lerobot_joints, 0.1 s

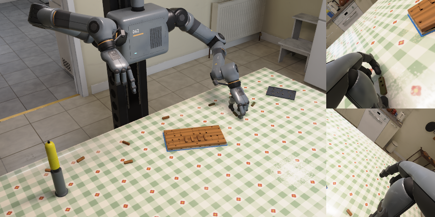R joints 46 122 -31 128 101 -56 37, 504 -360 346, 0 0 -100, 100 0 0, 71, tips 17 -13 122, 29 105 124, 6 44 75, -13 40 67. L joints 14 55 -38 114 26 -59 45, 556 230 0, 0 -1 -100, -99 13 0, 30, tips 17 -14 108, 27 -78 109, 6 -44 74, -13 -40 66. Torso joints 587. Base. Camera 1477 -869 950, -68 48 -55, 59 81 -2
{"right_j1.pos": 46.1, "right_j2.pos": 121.7, "right_j3.pos": -31.3, "right_j4.pos": 127.6, "right_j5.pos": 101.3, "right_j6.pos": -56.1, "right_j7.pos": 37.0, "right_grip.pos": 74, "right_thumb_x.pos": 16.8, "right_thumb_y.pos": -13.0, "right_thumb_z.pos": 121.8, "right_index_x.pos": 29.0, "right_index_y.pos": 104.9, "right_index_z.pos": 123.5, "right_middle_x.pos": 5.6, "right_middle_y.pos": 43.6, "right_middle_z.pos": 75.3, "right_ring_x.pos": -13.1, "right_ring_y.pos": 40.2, "right_ring_z.pos": 66.9, "left_j1.pos": 14.4, "left_j2.pos": 55.1, "left_j3.pos": -37.5, "left_j4.pos": 114.0, "left_j5.pos": 26.4, "left_j6.pos": -58.9, "left_j7.pos": 45.2, "left_grip.pos": 31, "left_thumb_x.pos": 17.0, "left_thumb_y.pos": -14.5, "left_thumb_z.pos": 107.9, "left_index_x.pos": 26.9, "left_index_y.pos": -78.2, "left_index_z.pos": 108.6, "left_middle_x.pos": 5.6, "left_middle_y.pos": -43.8, "left_middle_z.pos": 74.5, "left_ring_x.pos": -13.1, "left_ring_y.pos": -40.1, "left_ring_z.pos": 66.4, "t1.pos": 587.4, "forward.pos": 0.0, "left.pos": 0.0, "turn_left.pos": 0.0}

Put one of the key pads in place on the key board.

{"right_j1.pos": 46.1, "right_j2.pos": 121.7, "right_j3.pos": -31.3, "right_j4.pos": 127.6, "right_j5.pos": 101.3, "right_j6.pos": -56.2, "right_j7.pos": 37.0, "right_grip.pos": 74, "right_thumb_x.pos": 16.8, "right_thumb_y.pos": -12.6, "right_thumb_z.pos": 122.0, "right_index_x.pos": 29.1, "right_index_y.pos": 105.0, "right_index_z.pos": 123.5, "right_middle_x.pos": 5.6, "right_middle_y.pos": 43.4, "right_middle_z.pos": 75.0, "right_ring_x.pos": -12.7, "right_ring_y.pos": 40.1, "right_ring_z.pos": 67.5, "left_j1.pos": 14.3, "left_j2.pos": 55.1, "left_j3.pos": -37.5, "left_j4.pos": 114.0, "left_j5.pos": 26.3, "left_j6.pos": -58.8, "left_j7.pos": 45.2, "left_grip.pos": 27, "left_thumb_x.pos": 18.0, "left_thumb_y.pos": -18.1, "left_thumb_z.pos": 107.4, "left_index_x.pos": 26.9, "left_index_y.pos": -74.7, "left_index_z.pos": 108.1, "left_middle_x.pos": 5.6, "left_middle_y.pos": -43.8, "left_middle_z.pos": 73.0, "left_ring_x.pos": -13.1, "left_ring_y.pos": -40.1, "left_ring_z.pos": 64.4, "t1.pos": 587.4, "forward.pos": 0.0, "left.pos": 0.0, "turn_left.pos": 0.0}
